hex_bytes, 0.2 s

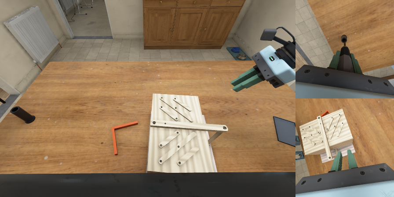R 298 295 292, -49 87 8, 19 1 98, 18. L -627 288 321, 0 100 -1, 85 0 -53, 29. Base. Camera 589, 0 78 62, 100 0 0

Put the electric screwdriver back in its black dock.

800800800800800800D6B7E57CE8D1800800800FF7800800800
